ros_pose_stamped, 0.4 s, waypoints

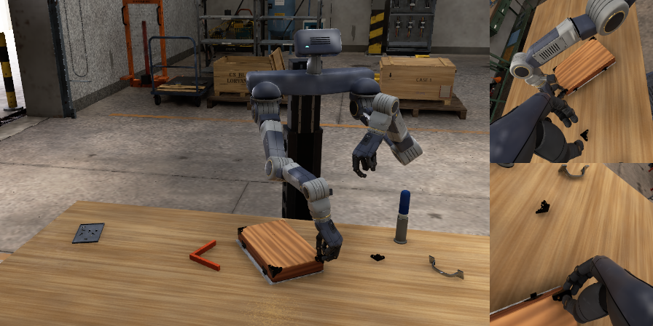R 638 -121 69, -22 -31 -92, 54 75 -38, 6, tips 16 38 123, 23 59 125, 6 59 124, -11 43 56, -22 42 51. L 499 72 300, -6 29 -95, -29 91 30, 29, tips 15 -25 124, 24 -68 126, 7 -69 125, -10 -40 66, -21 -39 60. Base. Camera 2039 -572 946, -93 13 -35, 14 99 -1
right_pose: {position: {x: 0.6381, y: -0.1208, z: 0.0691}, orientation: {x: -0.299, y: -0.934, z: 0.185, w: 0.061}}
right_gripper: {position: 0.0061}
right_thumb: {thumb_x: 0.0160, thumb_y: 0.0381, thumb_z: 0.1225}
right_index: {index_x: 0.0233, index_y: 0.0593, index_z: 0.1249}
right_middle: {middle_x: 0.0060, middle_y: 0.0591, middle_z: 0.1242}
right_ring: {ring_x: -0.0105, ring_y: 0.0432, ring_z: 0.0558}
right_little: {little_x: -0.0220, little_y: 0.0421, little_z: 0.0511}
left_pose: {position: {x: 0.4994, y: 0.0722, z: 0.3003}, orientation: {x: 0.150, y: -0.977, z: -0.151, w: 0.008}}
left_gripper: {position: 0.0286}
left_thumb: {thumb_x: 0.0149, thumb_y: -0.0250, thumb_z: 0.1245}
left_index: {index_x: 0.0238, index_y: -0.0684, index_z: 0.1256}
left_middle: {middle_x: 0.0066, middle_y: -0.0686, middle_z: 0.1252}
left_ring: {ring_x: -0.0099, ring_y: -0.0403, ring_z: 0.0662}
left_little: {little_x: -0.0208, little_y: -0.0390, little_z: 0.0597}
base: {forward: 0.0000, left: 0.0000, turn_left: 0.000}

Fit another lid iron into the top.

right_pose: {position: {x: 0.6381, y: -0.1208, z: 0.0591}, orientation: {x: -0.299, y: -0.934, z: 0.187, w: 0.063}}
right_gripper: {position: 0.0000}
right_thumb: {thumb_x: 0.0162, thumb_y: 0.0406, thumb_z: 0.1217}
right_index: {index_x: 0.0233, index_y: 0.0563, index_z: 0.1239}
right_middle: {middle_x: 0.0065, middle_y: 0.0567, middle_z: 0.1235}
right_ring: {ring_x: -0.0103, ring_y: 0.0428, ring_z: 0.0557}
right_little: {little_x: -0.0213, little_y: 0.0412, little_z: 0.0518}
left_pose: {position: {x: 0.4995, y: 0.0711, z: 0.2996}, orientation: {x: 0.152, y: -0.977, z: -0.149, w: 0.010}}
left_gripper: {position: 0.0293}
left_thumb: {thumb_x: 0.0148, thumb_y: -0.0251, thumb_z: 0.1244}
left_middle: {middle_x: 0.0066, middle_y: -0.0687, middle_z: 0.1252}
left_little: {little_x: -0.0206, little_y: -0.0390, little_z: 0.0598}
base: {forward: 0.0001, left: 0.0002, turn_left: 0.000}
